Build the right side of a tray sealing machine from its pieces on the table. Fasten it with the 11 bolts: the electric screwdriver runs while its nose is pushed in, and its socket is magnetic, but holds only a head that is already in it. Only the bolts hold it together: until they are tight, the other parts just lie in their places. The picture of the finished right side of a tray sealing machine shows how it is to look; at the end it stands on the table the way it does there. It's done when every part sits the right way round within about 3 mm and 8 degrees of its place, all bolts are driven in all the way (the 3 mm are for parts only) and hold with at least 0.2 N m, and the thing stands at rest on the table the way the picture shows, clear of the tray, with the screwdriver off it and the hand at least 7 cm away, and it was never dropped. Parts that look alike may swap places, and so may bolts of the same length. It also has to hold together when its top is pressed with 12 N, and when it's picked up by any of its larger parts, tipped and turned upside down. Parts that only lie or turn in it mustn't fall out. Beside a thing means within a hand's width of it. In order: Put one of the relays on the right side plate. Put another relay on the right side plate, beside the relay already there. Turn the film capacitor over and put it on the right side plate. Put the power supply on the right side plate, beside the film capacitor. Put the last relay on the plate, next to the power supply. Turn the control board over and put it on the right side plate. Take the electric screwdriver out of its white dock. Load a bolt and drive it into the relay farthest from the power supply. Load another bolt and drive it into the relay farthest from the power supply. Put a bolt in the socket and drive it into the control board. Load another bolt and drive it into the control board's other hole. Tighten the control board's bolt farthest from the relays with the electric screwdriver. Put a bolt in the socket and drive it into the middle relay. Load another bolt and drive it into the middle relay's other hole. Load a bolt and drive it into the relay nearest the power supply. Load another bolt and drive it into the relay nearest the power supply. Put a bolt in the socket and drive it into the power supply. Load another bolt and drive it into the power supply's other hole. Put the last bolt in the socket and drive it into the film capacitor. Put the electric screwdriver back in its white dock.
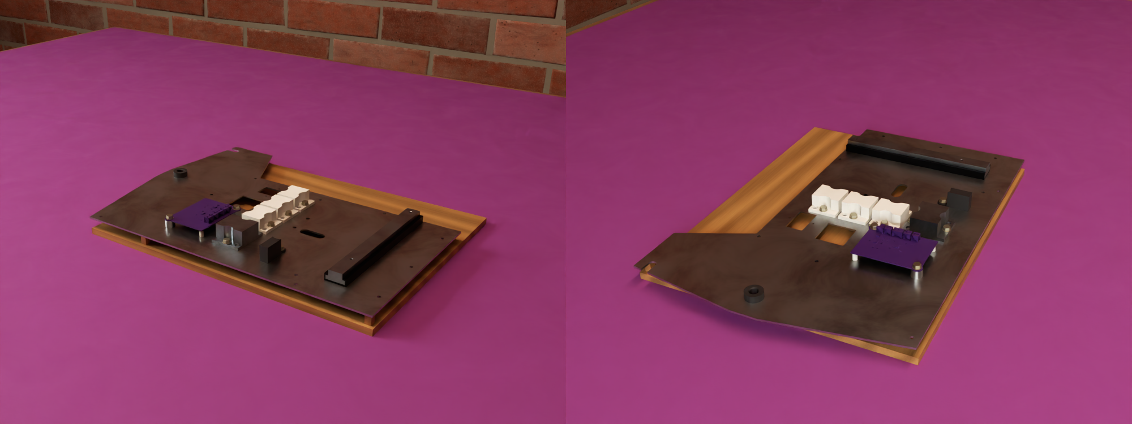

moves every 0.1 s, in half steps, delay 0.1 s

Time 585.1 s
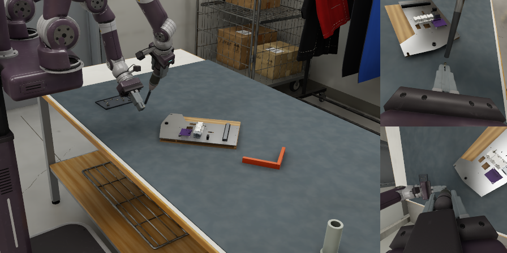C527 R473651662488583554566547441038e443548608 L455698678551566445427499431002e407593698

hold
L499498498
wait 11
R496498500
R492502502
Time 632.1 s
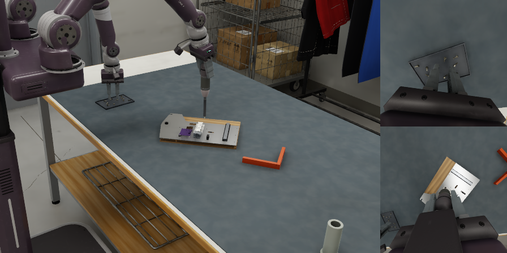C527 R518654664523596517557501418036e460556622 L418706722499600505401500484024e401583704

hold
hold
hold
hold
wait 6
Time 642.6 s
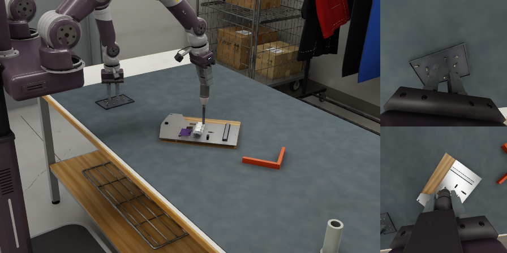C527 R518661663522597514557499418036e462562624 L418706722499600505401500484024e401583704

hold
R499498498
R502498499
hold
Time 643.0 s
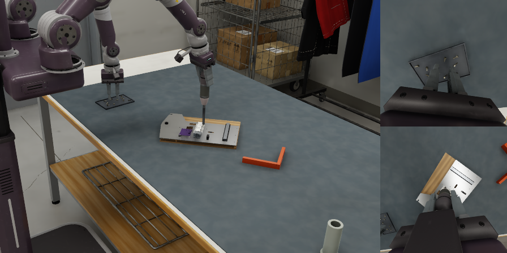C527 R518662663522597514557499418036e462562624 L418706722499600505401500484024e401583704

R498498501
hold
R496498502
R496498500
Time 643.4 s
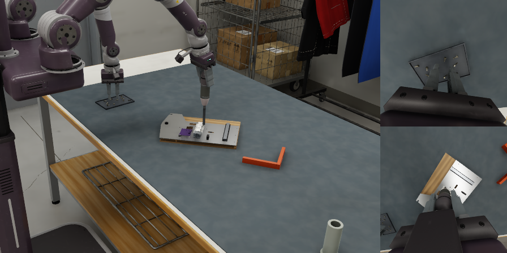C527 R519662664521597514557499418036e462563625 L418706722499600505401500484024e401583704

hold
R497498497
R498498496
hold
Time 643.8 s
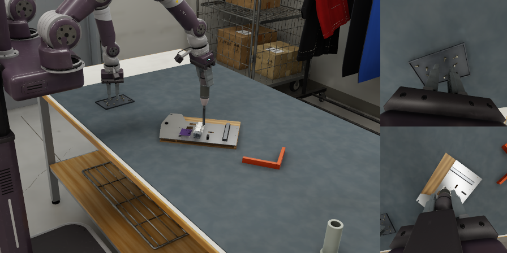C527 R518662664522597514557499418036e462562624 L418706722499600505401500484024e401583704

hold
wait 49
R497500499
R497502497
R498504496
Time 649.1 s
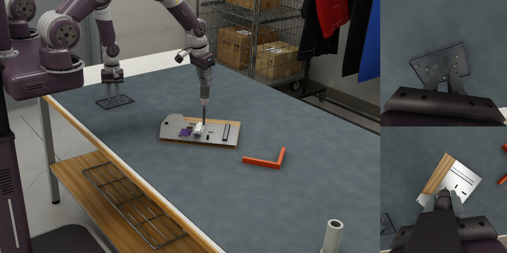C527 R518663663522597514557499418036e462562624 L418706722499600505401500484024e401583704

R498506496
R499506498498500501500
hold
R497506499
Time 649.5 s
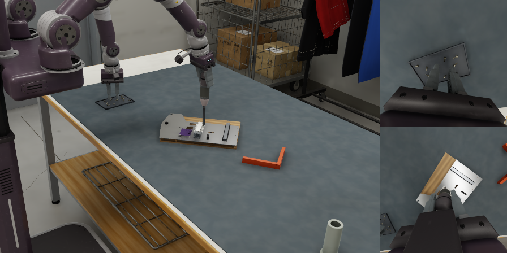C527 R518663663521597514557499418036e462563624 L418706722499600505401500484024e401583704

R500504500
hold
R501506497
hold
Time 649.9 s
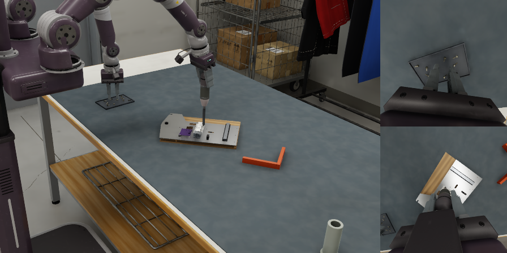C527 R519663664521597514557499418036e462563625 L418706722499600505401500484024e401583704

R498506496
hold
R496504495
R496506495
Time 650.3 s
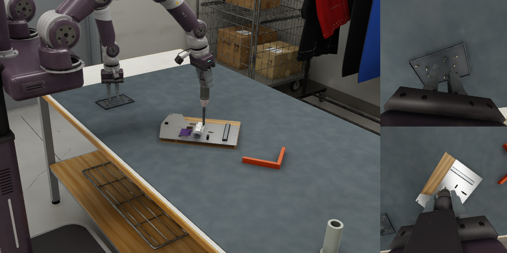C527 R518664663522597514557499418036e462563624 L418706722499600505401500484024e401583704

R497506497
hold
R497506499
hold
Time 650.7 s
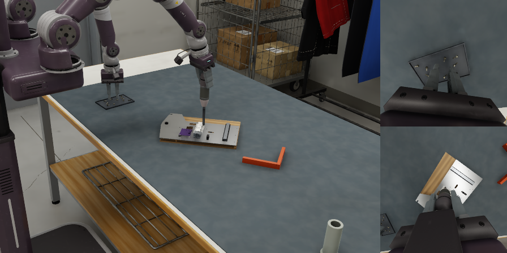C527 R518664663522597514557499418036e462563625 L418706722499600505401500484024e401583704

R499506498
hold
hold
hold
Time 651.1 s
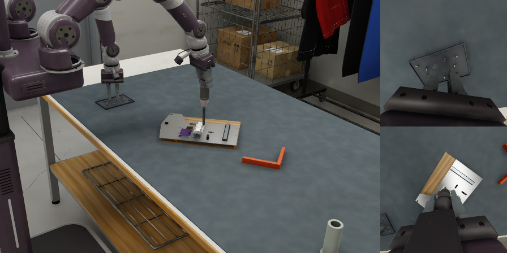C527 R518664663522597514557499418036e462564625 L418706722499600505401500484024e401583704

hold
hold
R498506496
L499500498500502500486
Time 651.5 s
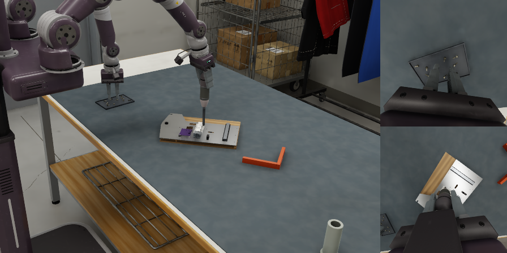C527 R518664663522597514557499418036e462564625 L418706722499600505401500484024e401583704

L500504496
R499506498 L501506493500502500500
L502508490500504500500
L500508491500504500500
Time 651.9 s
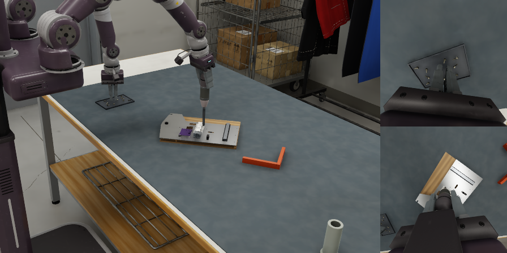C527 R518664663522597514557499418036e463564625 L418707722499600505401500485009e401584704

L501508493500504500500
L502508495500504500503
R499508498 L500508496500504500503
L501508497500502500496
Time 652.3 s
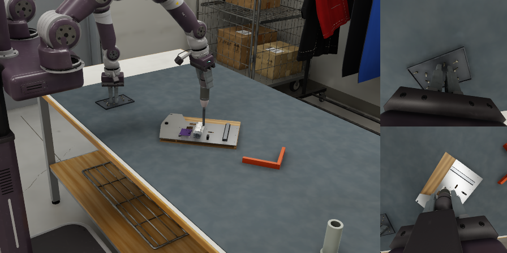C527 R518664663522597514557499418036e463564625 L419709720499600505401499488012e402586703

L499508498
L499508498
hold
L499498498
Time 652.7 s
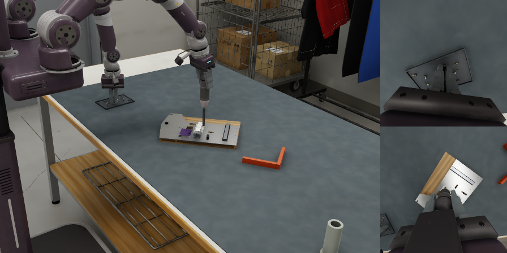C527 R518664663522597514557499418036e463564625 L419711720499600505401499489007e402587703

hold
hold
hold
hold
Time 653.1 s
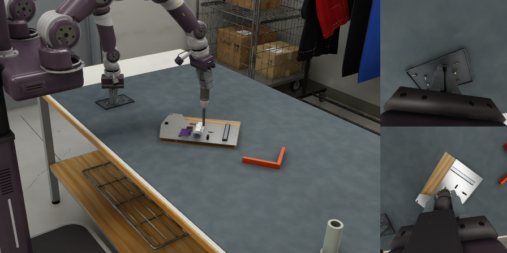C527 R518665663521597514557499418036e463564625 L419711720499600505401499489007e402587703

hold
L500500500500500500493
hold
hold
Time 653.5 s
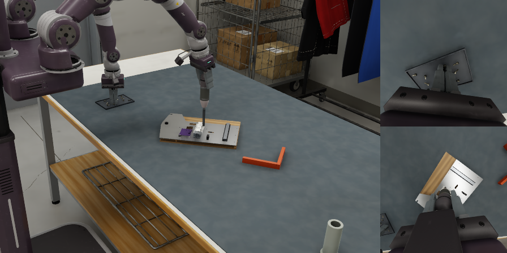C527 R518665663521597514557499418036e463564625 L419711720499600505401499489006e402587703

R497506499
hold
R498506496
hold
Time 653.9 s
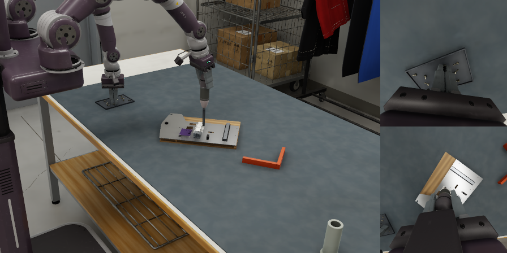C527 R518665663522597514557499418036e463564625 L419711720499600505401499489006e402587703

hold
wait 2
L499498498500500500514
L499498498500500500504
L500498500
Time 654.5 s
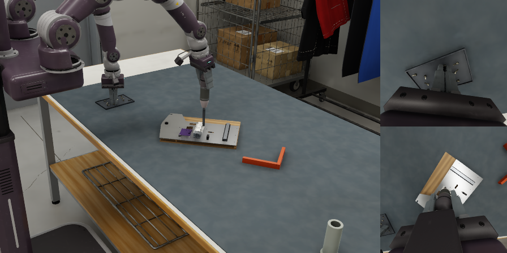C527 R518665663522597514557499418036e463564625 L419711720499600505401499489017e402587703

L499498503
L498498505
L500498504
hold
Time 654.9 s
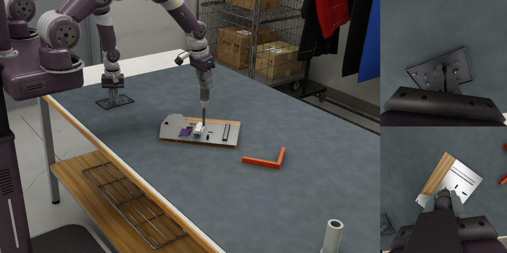C527 R518665663522597514557499418036e463564625 L419711721499600505401499489010e402587704

hold
L499498498500500500490
L497498499
hold
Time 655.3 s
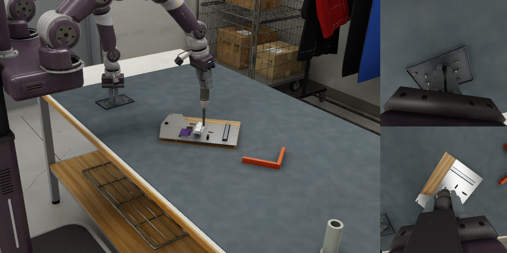C527 R518665663522597514557499418036e463564625 L419711721499600505401499489005e402587704

hold
L499500498
hold
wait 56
R497500499 L500490500
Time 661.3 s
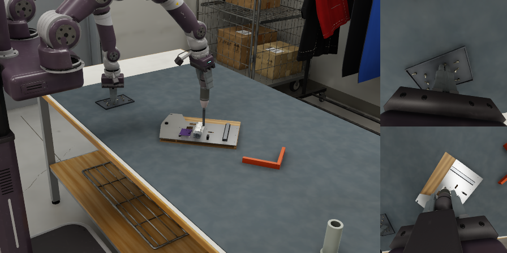C527 R518665663522597514557499418036e463564625 L419711721499600505401499489002e402587704

R497488499 L498476501
R499476498 L497458499
R499466498 L499440498
R489454496501500502500 L509442487493494494500
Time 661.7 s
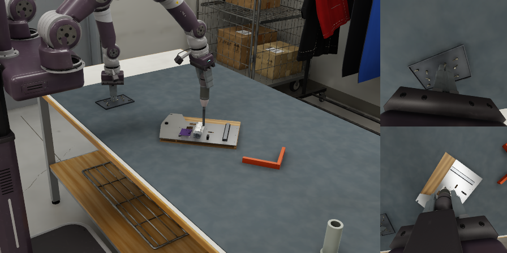C527 R519662663521597514557499418036e462561624 L419704721499600505401500489002e401579703

R475454494506496504500 L523462468483486488500
R465456492510494507500 L534478454476480482500
R448466488514492511500 L545488440469474477500
R429476484518488516500 L556492430463470473500
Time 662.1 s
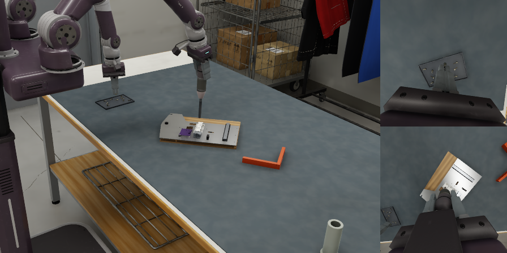C527 R514654662518597518559504419036e459554621 L423697715506600495402505479002e400574703

R421480481522486519500 L559494427459468473500
R417480483523486520500 L558492425455470474500
R417480481524486518500 L558492425453470475500
R416480479523486516500 L557492428452472478500
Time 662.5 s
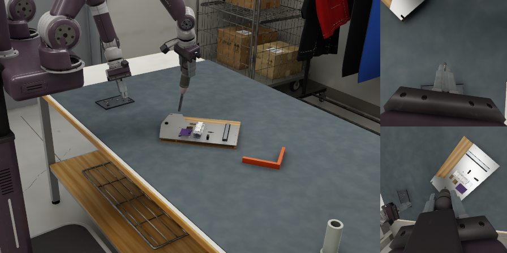C527 R498650659503594534564524427036e454547614 L435696700527592471412512455002e397579699

R418484485521488517500 L552492432454474481500
R423490496520488515500 L547492439458476484500
R438500509513492509500 L543502445466482487500
R454512524507496506500 L539512451476490491500
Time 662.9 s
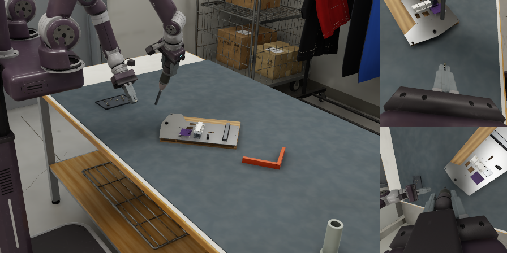C527 R481647656489587548567542439036e449543608 L447694685546574451424504435002e398588697

R468516526 L528514465487494495500
R481510520 L516510477
R489502509 L506506489
hold
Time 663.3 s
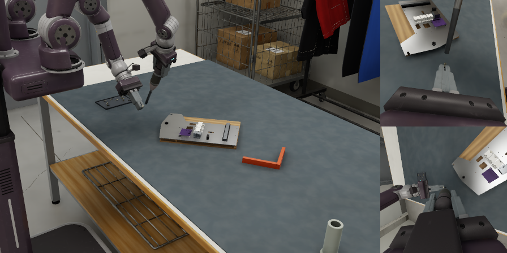C527 R474651661487585550567545441036e447545610 L454697678551567446427499431002e401595695

hold
hold
hold
hold
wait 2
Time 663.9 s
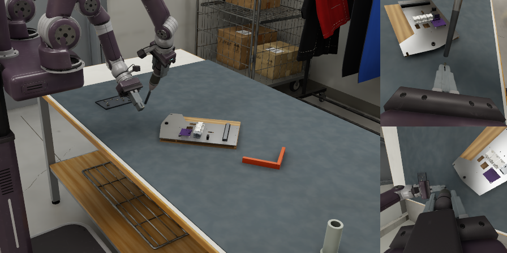C527 R473651662487585551567545441036e447545611 L454698677551567446427499431002e401595694

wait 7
R497498499
R494502501
R489506501
R487508501
R491508504
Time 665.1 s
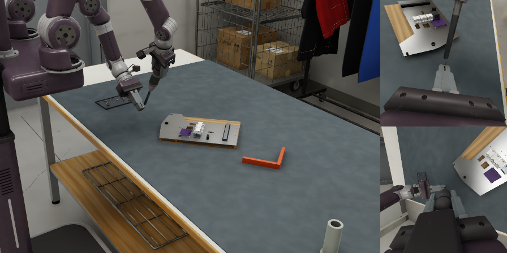C527 R472652662487585551567545441036e447546611 L454698677551567446427499431002e401595694

R493506503 L497496499
R494504501
R496500500
R496500500
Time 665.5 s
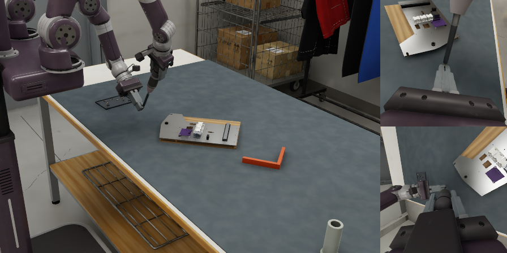C527 R471654663487585551567545441036e447548612 L454697677551567446427499431002e401595694

R497498499
hold
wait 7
R497498499
R496500502
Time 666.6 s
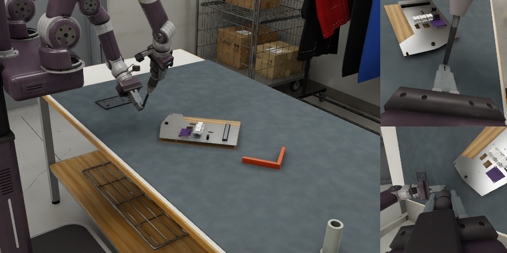C527 R471655663486585551567546441036e447548612 L454697677551567446427499431002e401595694

hold
R495502503
R495506503
R495506503503500501500
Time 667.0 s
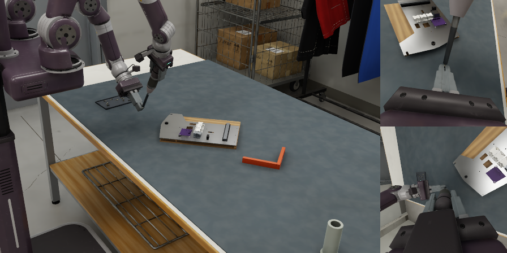C527 R471655663486585550567545441036e447548613 L454698677551567446428499431002e401595694

hold
R496502502
hold
hold
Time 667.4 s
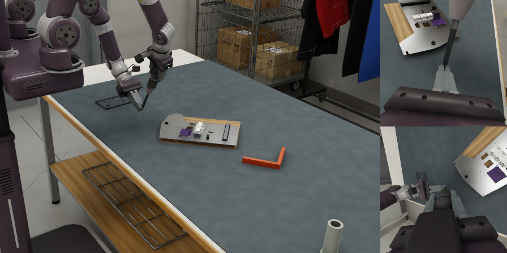C527 R470656663486585551567546442036e447549613 L454698677551567446428499431001e401595694

hold
R499496498
R501494497
hold
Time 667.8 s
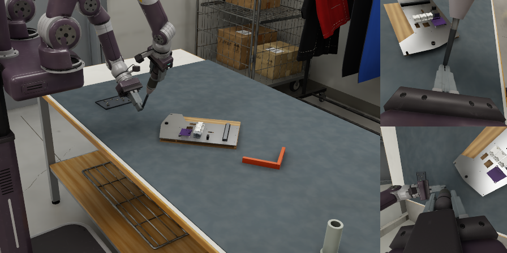C527 R471655663486585551567546442036e447548612 L454698677551567446428499431001e401595694

R498496501
hold
hold
hold
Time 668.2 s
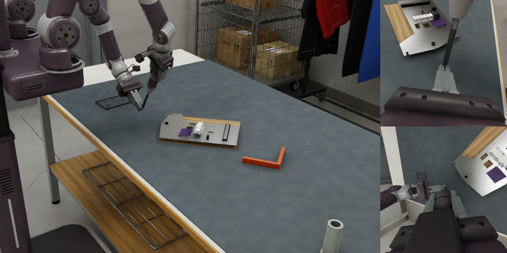C527 R471655663486585551567546442036e447548612 L454697677551567446427499431001e401595694

hold
hold
hold
hold
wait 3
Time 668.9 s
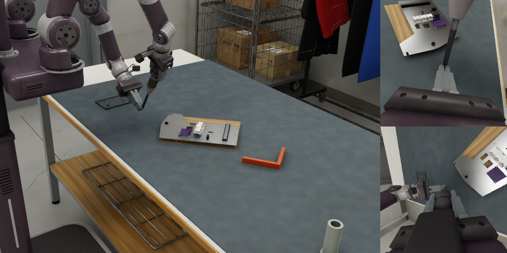C527 R471655663486585551567546442036e447548612 L454697677551567446427499431001e401595694

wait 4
L499500498500500500514
L499500498499500498511
L497498499
L497498499500500500500
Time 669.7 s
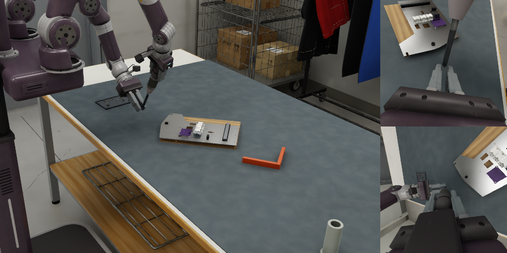C527 R471656663486585551567546442036e447549612 L454698677551566445427500431012e401596694

L496496502500500500508
L487488510
R501494497 L477480522504504498505
R514488496 L472482526512514492500
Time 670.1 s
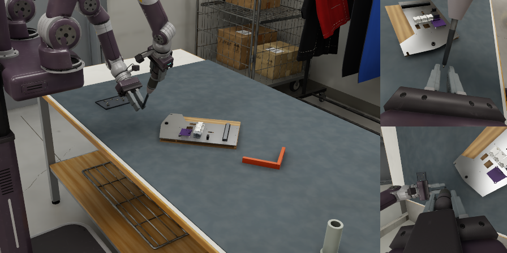C527 R471655663486585551567546442036e447548612 L452696679551566446427500431024e399593696

R529482496497502499500 L472488526523524487500
R549482497493504494500 L478496523532532483500
R563486498486506489500 L482500519535540480500
R572492500480510485500 L484502518536544479500
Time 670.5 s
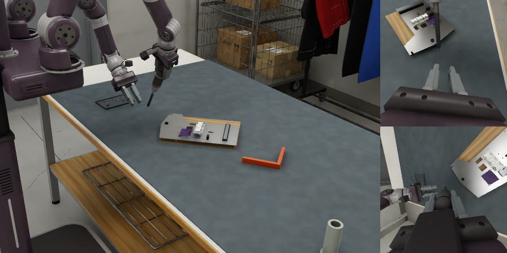C527 R477653663488587549567543440036e449548612 L448694684549570448418516445024e397590697

R577494504476512482500 L481502520536546479500
R578494508477514480500 L481500522535546480500
R578494508477514480500 L481500522536546481500e487496495
R577496504477514480500e519518531 L482500519534546482500
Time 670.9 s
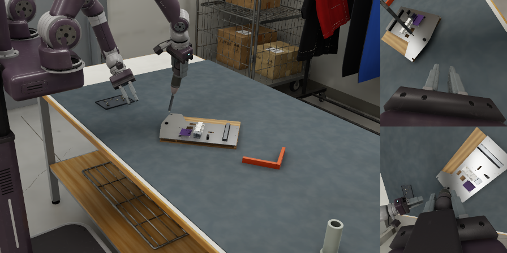C527 R494652663503594533566523428036e453547617 L444695688544576452410541483024e394589697

R572502502479512479500 L483500521534548482500
R553516500486510484500 L481502520532550483500
R531524501493506490500 L481498522532550483500
R513528500496502495500 L481500520531550486500
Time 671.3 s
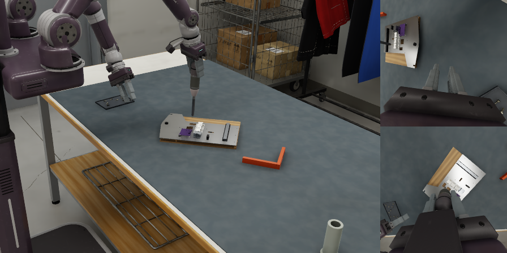C527 R511655664519597517561502420036e458554624 L440695694538582458421553533024e391587696

R503520501 L483498521531550486500
R496508500 L482500519529550487500
R495500498 L481500520527552487500
L481500520526552490500
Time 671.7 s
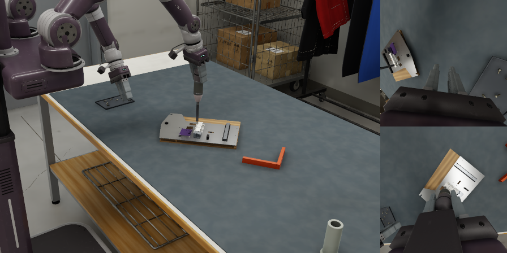C527 R512659665520597515560500420036e459557625 L436696699532587463448548570024e389586696

R497496499499500498500 L481498522526554490500
L481498522526554490500
L481500522524554491500
L481500520523556492500
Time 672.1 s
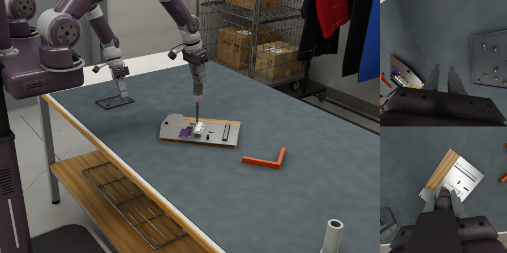C527 R512660665521597515560499420036e459557625 L432696704525592469486535593024e388586695

L481500520523556492500
L482500519523556494500e504492505
L482498519522556494500
L481498520520556495500
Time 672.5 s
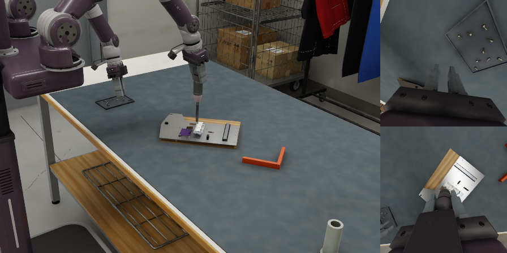C527 R512659665521597515560499420036e459557625 L429696708520595475524520595024e387585696

L480500518519556498500
L482498519519558498500
L483498521517558499500
L481500522515558500500
